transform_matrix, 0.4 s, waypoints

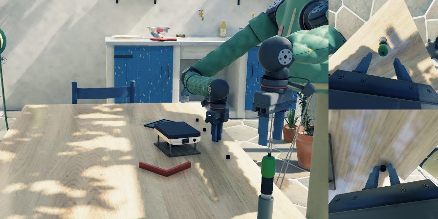R 475 138 16, 0 0 -100, -74 -68 0, 26. L 535 906 253, 0 0 -100, 77 63 0, 60. Camera 951 1983 593, -13 -96 -24, -99 13 2
right matrix: 0.678 -0.735 0.003 0.475 -0.735 -0.678 0.003 0.138 0.000 -0.004 -1.000 0.016; gripper: 0.026
left matrix: -0.634 0.774 0.000 0.535 0.774 0.634 0.001 0.906 0.001 0.001 -1.000 0.253; gripper: 0.060

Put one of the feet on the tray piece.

right matrix: 0.678 -0.735 0.004 0.475 -0.735 -0.678 0.004 0.138 0.000 -0.005 -1.000 0.016; gripper: 0.020
left matrix: -0.635 0.773 -0.004 0.535 0.773 0.635 0.001 0.906 0.003 -0.003 -1.000 0.252
